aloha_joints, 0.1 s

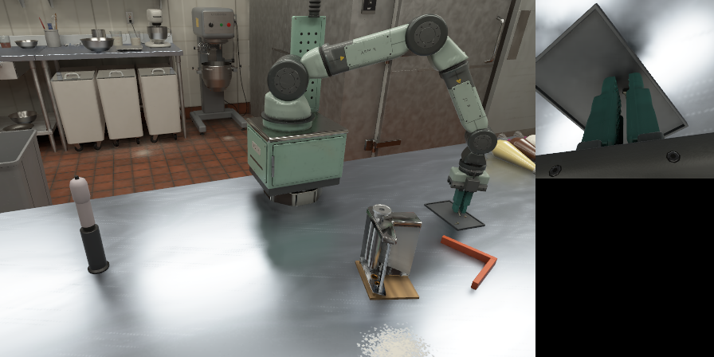R joints -60 65 -5 85 9 31 82, 297 423 21, -1 -1 -100, 53 85 -1, 11. Camera 975 -466 579, -84 32 -44, 35 94 1
[-1.052, 1.127, -0.091, 1.482, 0.160, 0.544, 1.429, 0.11]

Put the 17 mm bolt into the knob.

[-1.051, 1.135, -0.091, 1.475, 0.162, 0.542, 1.430, 0.11]
